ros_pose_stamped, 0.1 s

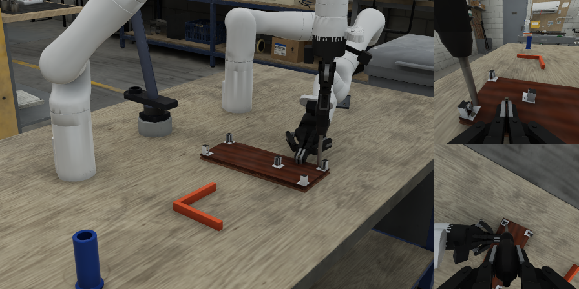R 521 50 202, 1 1 -100, 46 -89 0, 28. L 464 63 34, 24 -91 -34, -97 -26 1, 2. Camera 1074 -1027 571, -58 72 -38, 77 63 1
right_pose: {position: {x: 0.5212, y: 0.0503, z: 0.2022}, orientation: {x: -0.972, y: -0.236, z: -0.006, w: 0.002}}
right_gripper: {position: 0.0281}
left_pose: {position: {x: 0.4639, y: 0.0632, z: 0.0339}, orientation: {x: 0.653, y: -0.496, z: 0.452, w: 0.351}}
left_gripper: {position: 0.0016}

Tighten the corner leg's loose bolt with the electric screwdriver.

right_pose: {position: {x: 0.5302, y: 0.0514, z: 0.2022}, orientation: {x: -0.972, y: -0.235, z: -0.007, w: 0.002}}
right_gripper: {position: 0.0000}
left_pose: {position: {x: 0.4641, y: 0.0633, z: 0.0330}, orientation: {x: 0.653, y: -0.497, z: 0.451, w: 0.350}}
left_gripper: {position: 0.0000}
